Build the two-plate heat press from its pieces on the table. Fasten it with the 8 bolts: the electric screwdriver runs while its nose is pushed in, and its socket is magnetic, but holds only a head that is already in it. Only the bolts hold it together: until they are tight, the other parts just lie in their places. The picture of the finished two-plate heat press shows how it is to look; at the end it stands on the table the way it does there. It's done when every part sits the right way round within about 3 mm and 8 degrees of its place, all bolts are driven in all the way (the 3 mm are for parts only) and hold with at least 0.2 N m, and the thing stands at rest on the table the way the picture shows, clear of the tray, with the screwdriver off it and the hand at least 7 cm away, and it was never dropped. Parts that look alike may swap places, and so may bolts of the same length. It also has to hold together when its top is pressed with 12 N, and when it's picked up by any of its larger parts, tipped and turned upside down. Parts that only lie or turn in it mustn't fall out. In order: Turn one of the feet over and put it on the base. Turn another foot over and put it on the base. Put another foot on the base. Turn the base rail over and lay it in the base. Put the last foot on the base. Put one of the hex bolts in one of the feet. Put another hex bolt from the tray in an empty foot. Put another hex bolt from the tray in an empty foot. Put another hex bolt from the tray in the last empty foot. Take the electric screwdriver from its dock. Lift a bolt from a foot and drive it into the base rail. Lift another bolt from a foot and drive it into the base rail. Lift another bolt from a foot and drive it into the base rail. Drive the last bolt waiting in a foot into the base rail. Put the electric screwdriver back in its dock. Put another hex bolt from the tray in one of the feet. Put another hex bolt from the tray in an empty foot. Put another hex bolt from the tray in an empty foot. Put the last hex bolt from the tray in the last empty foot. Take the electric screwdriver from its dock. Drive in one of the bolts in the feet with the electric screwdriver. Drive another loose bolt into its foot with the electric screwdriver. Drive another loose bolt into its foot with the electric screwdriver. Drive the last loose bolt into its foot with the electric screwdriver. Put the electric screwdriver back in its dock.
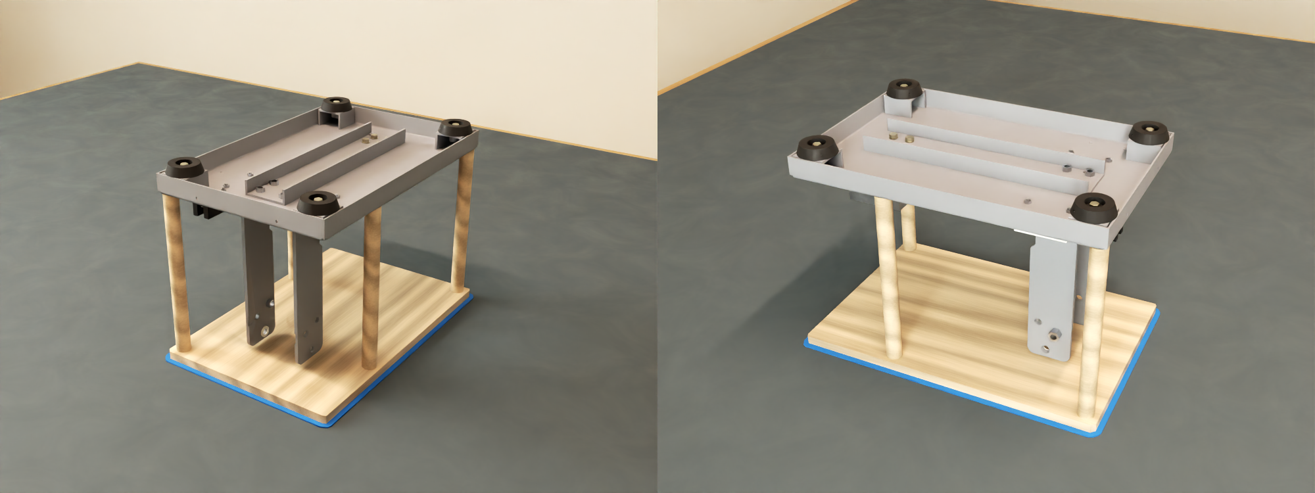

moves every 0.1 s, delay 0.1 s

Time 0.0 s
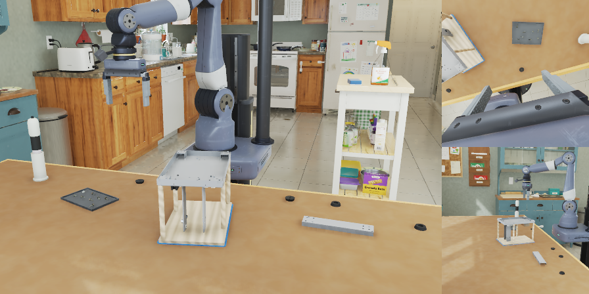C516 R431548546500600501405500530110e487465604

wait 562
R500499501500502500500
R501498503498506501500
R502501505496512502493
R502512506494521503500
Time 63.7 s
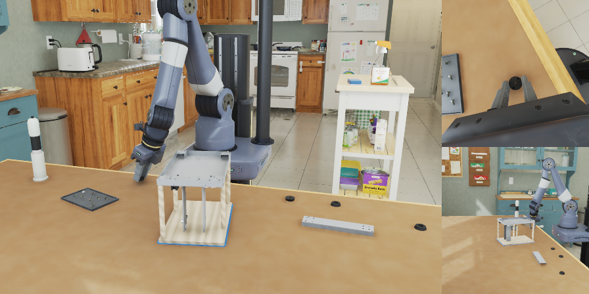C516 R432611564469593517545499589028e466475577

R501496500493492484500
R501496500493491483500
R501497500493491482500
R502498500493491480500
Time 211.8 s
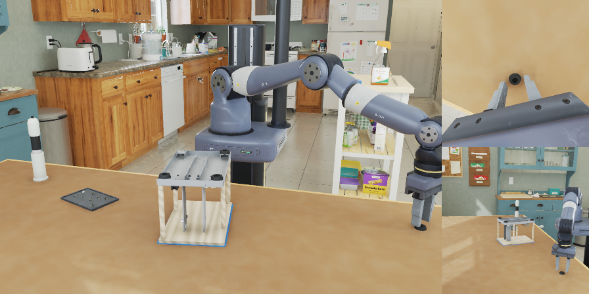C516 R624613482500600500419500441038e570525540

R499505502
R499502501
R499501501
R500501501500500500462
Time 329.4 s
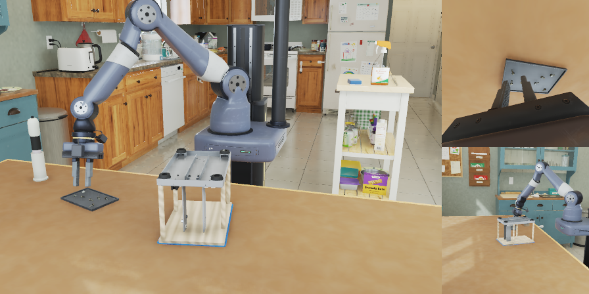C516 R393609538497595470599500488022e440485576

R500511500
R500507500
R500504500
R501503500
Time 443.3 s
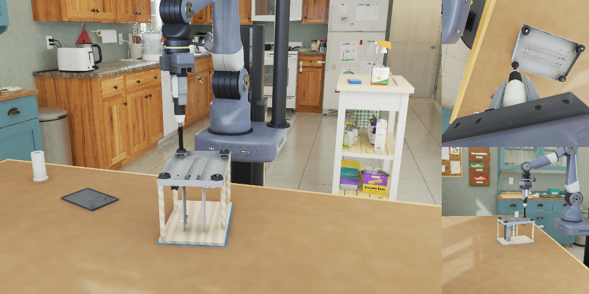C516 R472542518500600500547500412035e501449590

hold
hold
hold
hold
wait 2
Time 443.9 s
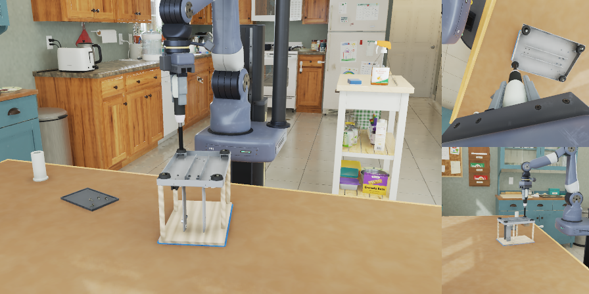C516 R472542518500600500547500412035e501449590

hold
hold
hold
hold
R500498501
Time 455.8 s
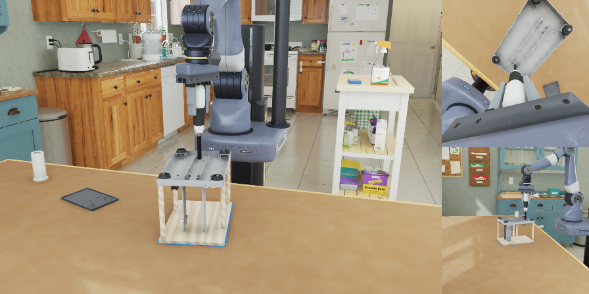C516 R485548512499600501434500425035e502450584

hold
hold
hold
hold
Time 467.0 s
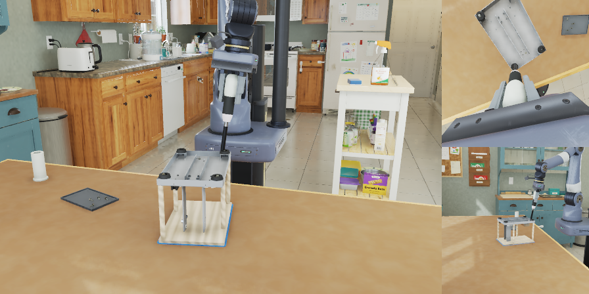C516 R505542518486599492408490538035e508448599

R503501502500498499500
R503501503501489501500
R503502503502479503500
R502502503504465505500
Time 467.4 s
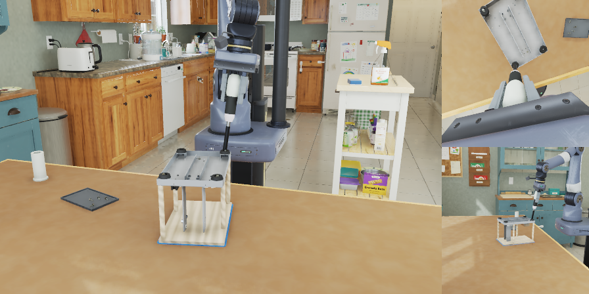C516 R507542519486599491403488522035e508448600

R501502502506455506500
R500501501508450506500
R498501499509448504500
R495501498509450502500
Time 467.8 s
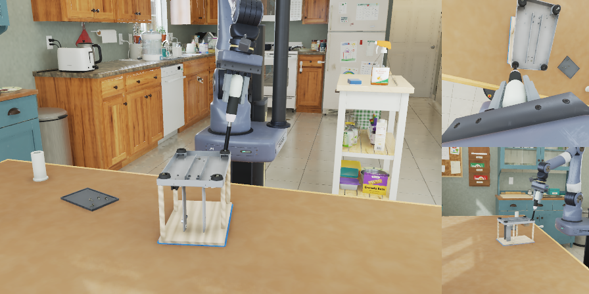C516 R507542519485598491414483452035e508448600

R494500496509450501500
R492500494509449499500
R490500493508449496500
R490500494508448494500
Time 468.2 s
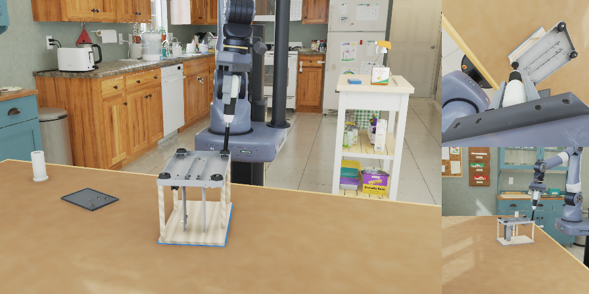C516 R504542517493600496471494404035e507448596

R491500494506449495500
R494500496503450497500
R497500499501457499500
R499500501500475501500
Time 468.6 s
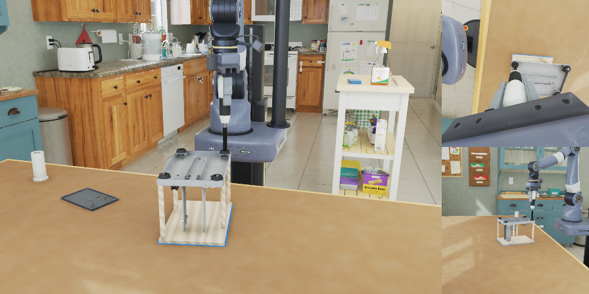C516 R502542515500600501540501409035e506448592

hold
hold
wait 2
R500500500500500500500
hold
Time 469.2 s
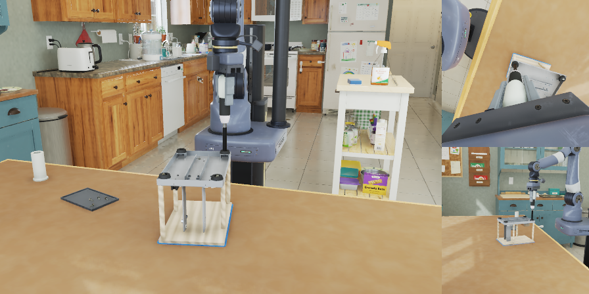C516 R502542515499600500547501412035e506448592

hold
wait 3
R500498501
hold
R499497501
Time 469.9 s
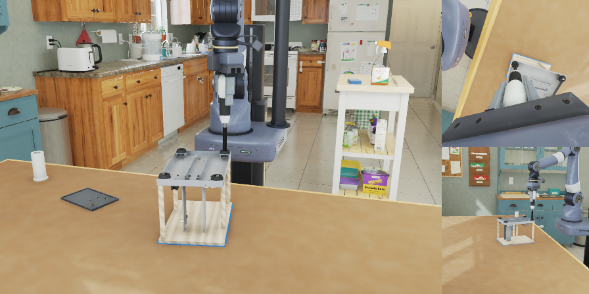C516 R502542516499600500547501412035e507448592

R499496500
hold
R500497501
R500497501
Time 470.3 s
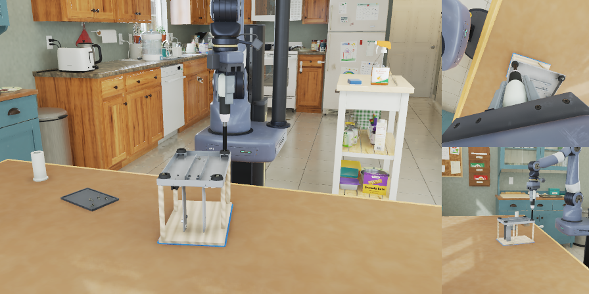C516 R502541515499600500547501412035e507448593

R499496501
R499493501500502500500
R499487501500508500500
R496484499500516500500
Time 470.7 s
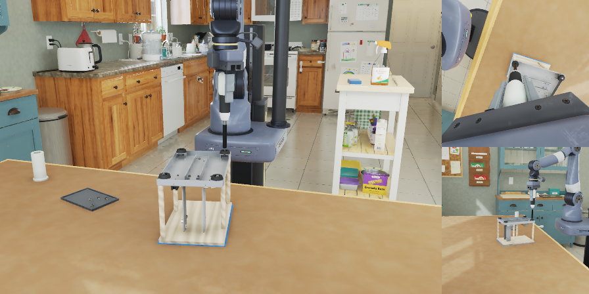C516 R502539516499600500545501411035e507448594

R490489498500524500500
R486496497500530500500
R485499496500533500500
R486501496500532500500
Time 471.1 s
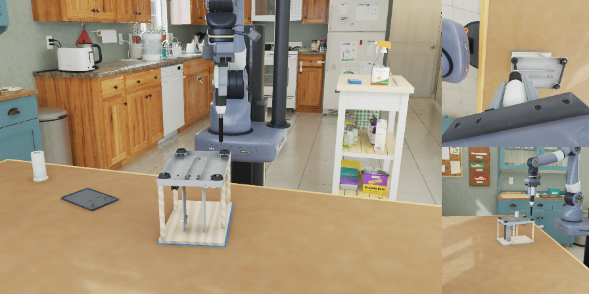C516 R497535514499600501502501400035e506448593

R486502497500533500500
R487502497500532500500
R486504497500532500500
R488506497500530500500
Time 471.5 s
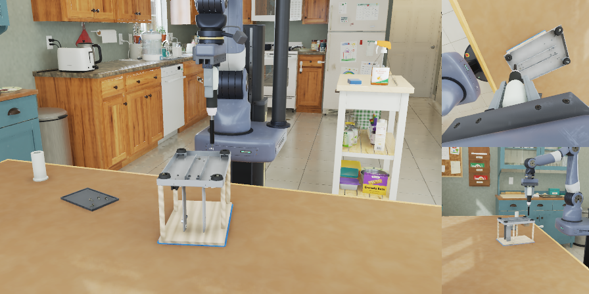C516 R492537513499600501461501408035e505449590

R491507498500524501500
R494506499500516501500
R497503500499508500500
R499500501
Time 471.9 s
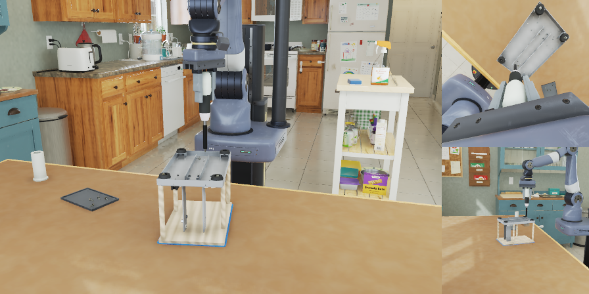C516 R488540511499600501434500425035e504449588

R500499501500500500500
hold
hold
hold
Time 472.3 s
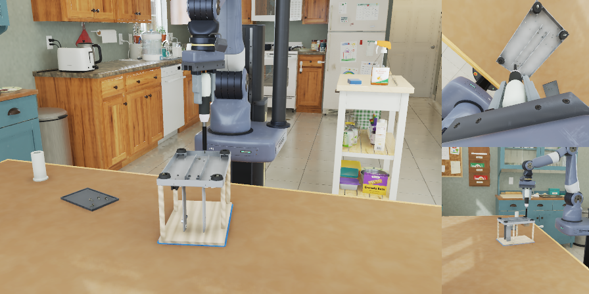C516 R488540511499600501433500425035e504449588

hold
hold
hold
hold
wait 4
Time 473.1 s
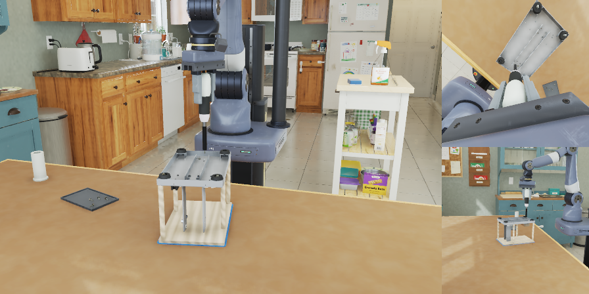C516 R488540511499600501433500425035e504449588

hold
hold
hold
hold
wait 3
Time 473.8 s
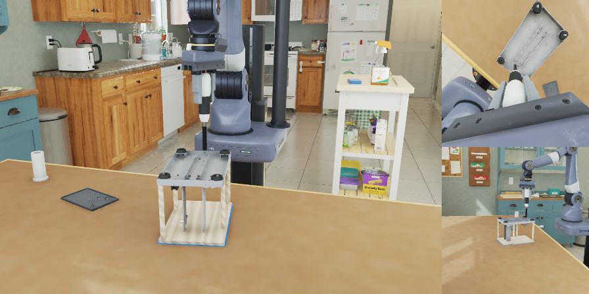C516 R488540511499600501433500425035e504449588

hold
hold
hold
hold
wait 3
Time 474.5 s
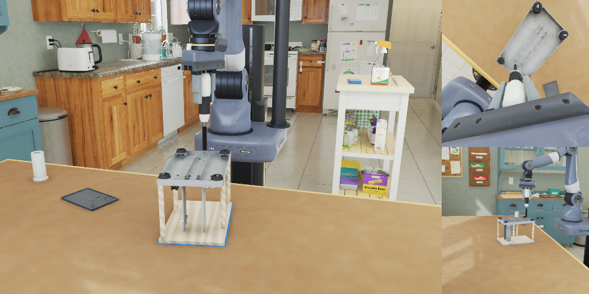C516 R488540511499600501433500425035e504449588

hold
hold
hold
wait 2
R499502501
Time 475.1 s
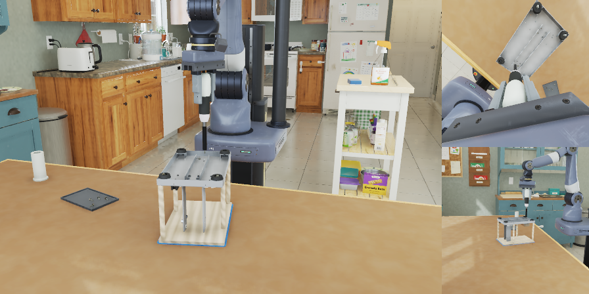C516 R488540511499600501433500425035e504449588

R499507502
R499509502
R500507502
R500504501
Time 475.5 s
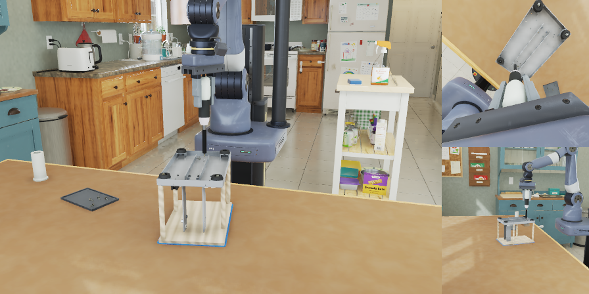C516 R488543512499600501433500425035e504449587

hold
R499501501
R499501501
R500501501
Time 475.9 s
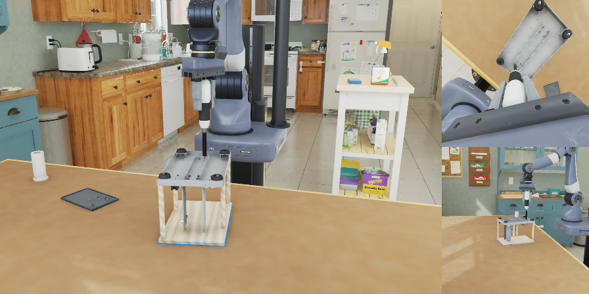C516 R488545512499600501434500425035e503450586

R500501501
hold
hold
hold
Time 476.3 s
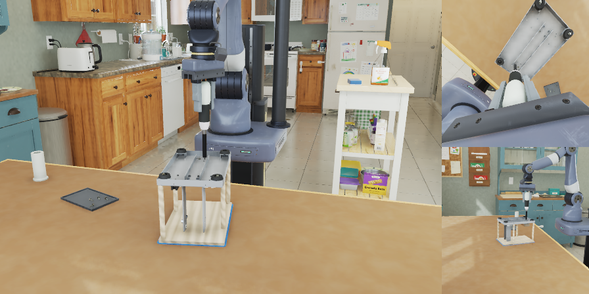C516 R488545512499600501433500425035e503450586

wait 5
R500500500
R499501500
R499502501
R500502501
R500504501
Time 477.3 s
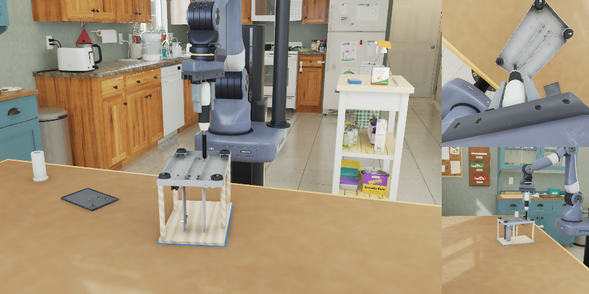C516 R488546512499600501433500425035e503450586

hold
R499505501
R499506500
hold
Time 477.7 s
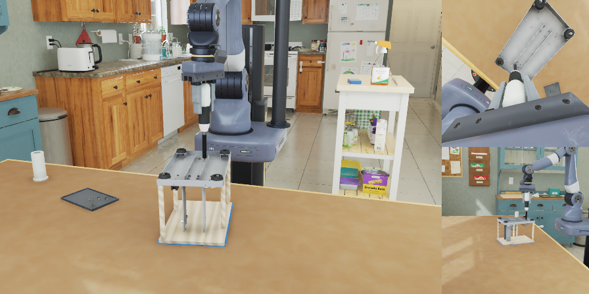C516 R488547512499600501434500425035e503450585

hold
R500504501
hold
R500505501
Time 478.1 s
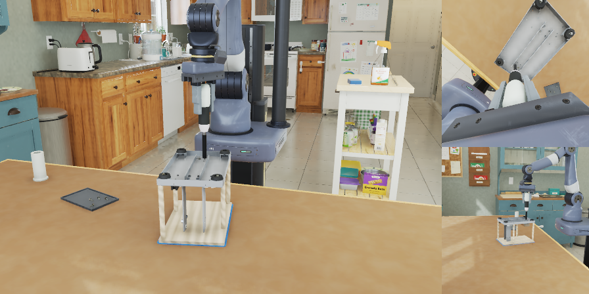C516 R488547512499600501433500425035e503450585

hold
hold
hold
hold
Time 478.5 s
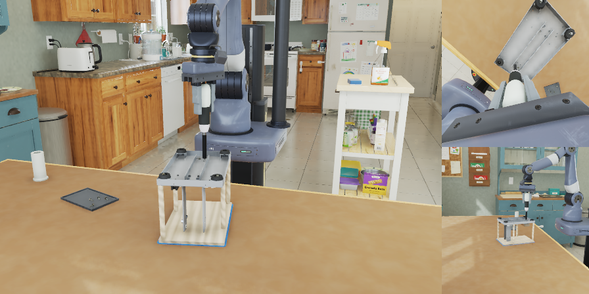C516 R488547512499600501434500425035e503450585

hold
hold
R500505500
hold
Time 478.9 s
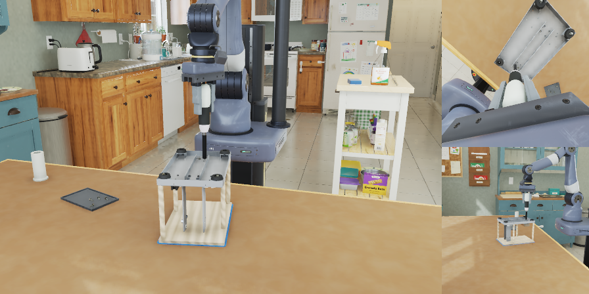C516 R488547512499600501433500425035e503450585

hold
hold
hold
hold
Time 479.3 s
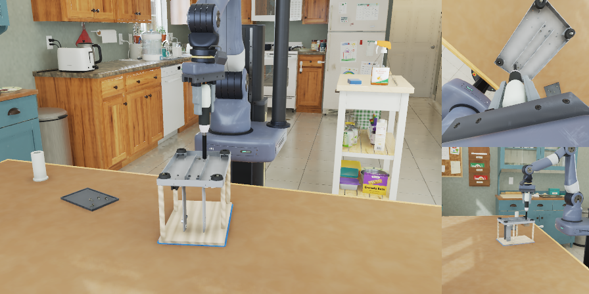C516 R488547512499600501433500425035e503450585

hold
hold
hold
hold
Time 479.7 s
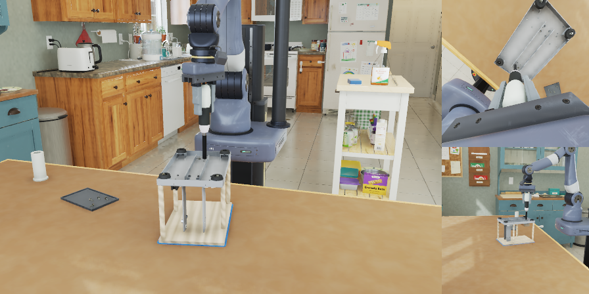C516 R488547512499600501433500425035e503450585

R499504501
hold
R500505501
hold
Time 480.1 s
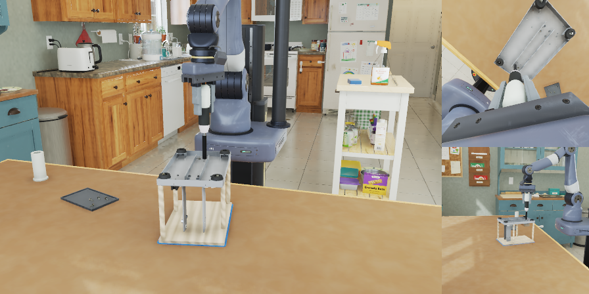C516 R488548512499600501433500425035e503450585

hold
hold
R499505501
hold
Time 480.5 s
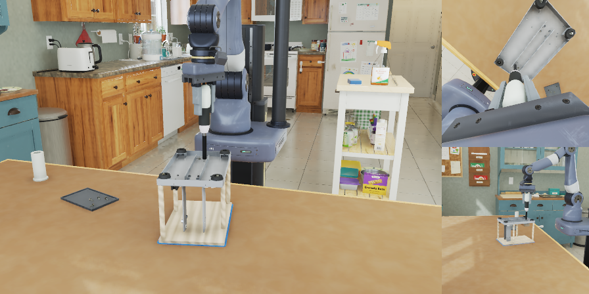C516 R488548512499600501434500425035e503450585

hold
hold
hold
hold
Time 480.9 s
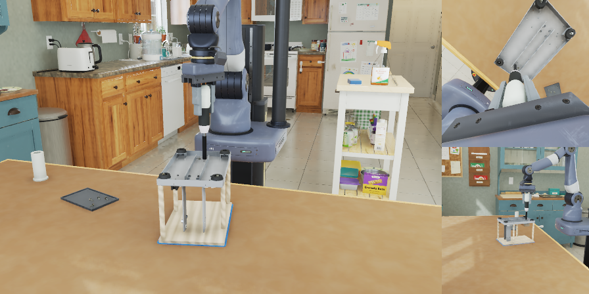C516 R488548512499600501434500425035e503450585

hold
hold
hold
hold
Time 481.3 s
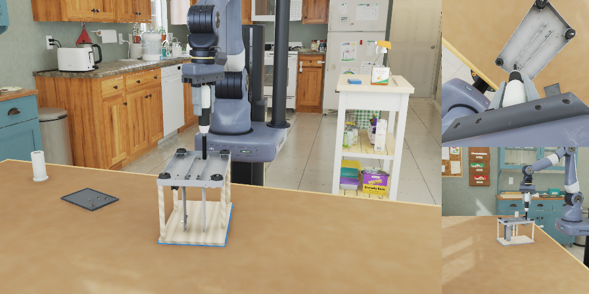C516 R488548512499600501434500425035e503450585

hold
hold
hold
hold
hold
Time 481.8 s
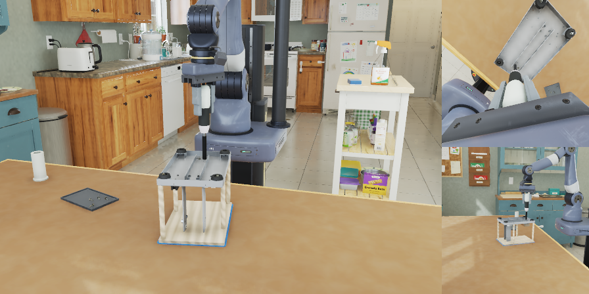C516 R488548512499600501434500425035e503450585

hold
hold
hold
hold
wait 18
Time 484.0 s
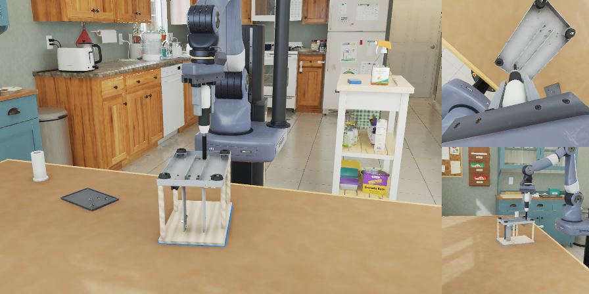C516 R488548512499600501434500425035e503450585

hold
hold
hold
hold
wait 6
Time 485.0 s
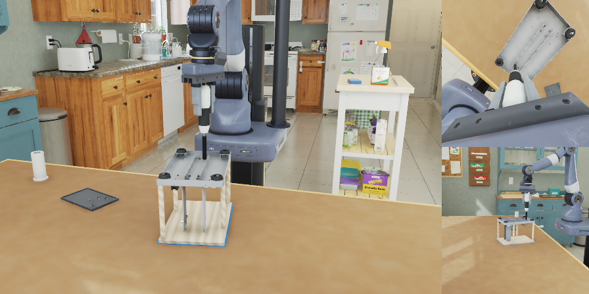C516 R488548512499600501434500425035e503450585

hold
hold
hold
hold
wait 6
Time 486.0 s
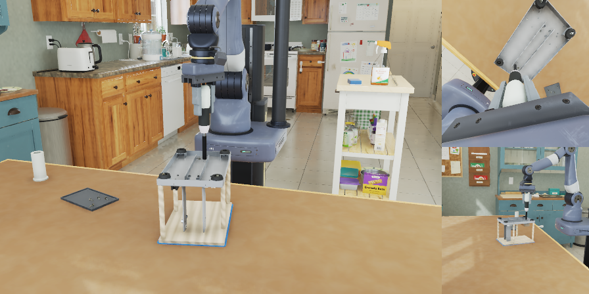C516 R488548512499600501434500425035e503450585

hold
hold
hold
hold
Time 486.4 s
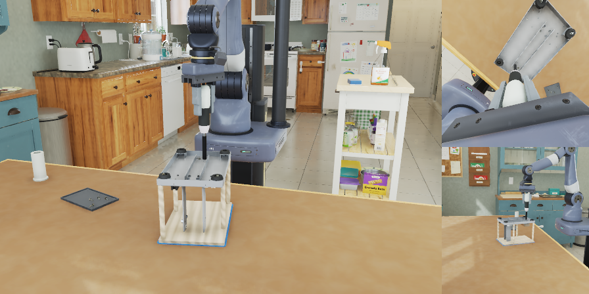C516 R488548512499600501434500425035e503450585

R500500500500501500500
R500489500500503500500
R501478497500508500500
R502468489500518500500
R504467477500526500500
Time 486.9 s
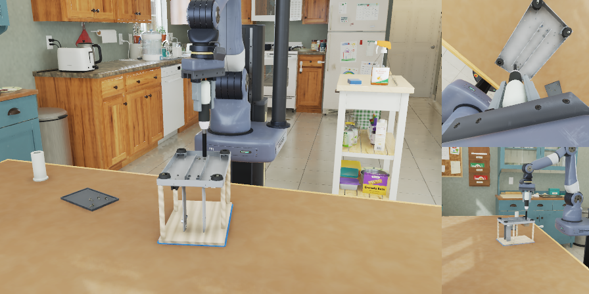C516 R489540510499600501424500435035e504450586

R505477464500531500500
R507489456500533500500
R507496453499534500500
R507498454499533500500
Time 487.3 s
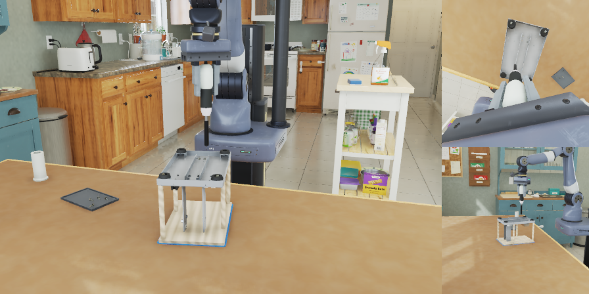C516 R491533494499600502404500472035e503454573

R507499453499533500500
R507499456499530500500
R506499461499526500500
R504500468499520500500
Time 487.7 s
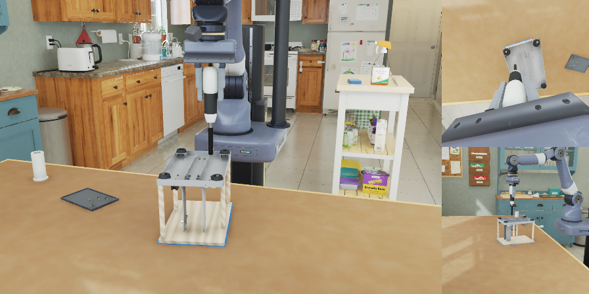C516 R494533474500600501402499519035e502462555

R503500477499514499500
R502500485500509499500
R501499493500504500500
R500499497
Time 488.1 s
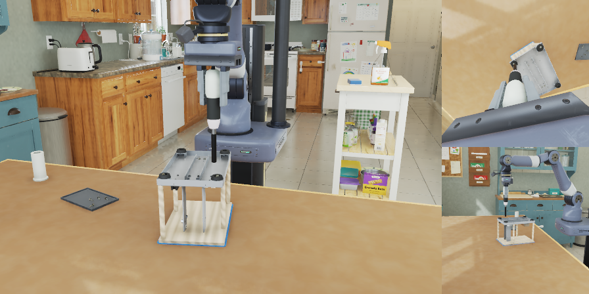C516 R495534465500600502407500537035e502468548

R500498500
hold
hold
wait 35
R499500502499500499500
